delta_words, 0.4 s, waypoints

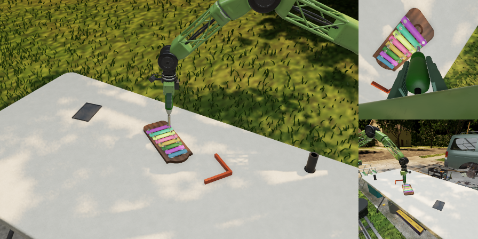R -38 964 1435, 0 100 -1, 1 1 100, 36. Base. Camera 1123, 1 59 81, 100 -1 0

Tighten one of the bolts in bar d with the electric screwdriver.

R right 2 down 7 near 3 ccw 2 close 16 B500500500
